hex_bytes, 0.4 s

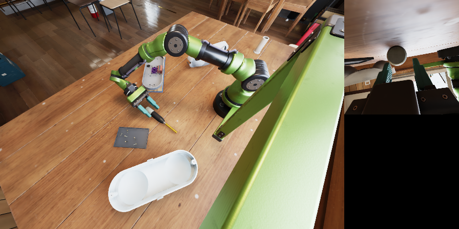R -95 487 281, 70 49 -53, 61 -1 79, 48. Camera 527, 0 88 47, 100 0 0

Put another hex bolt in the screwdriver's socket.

66F7596DC44AA63562E78
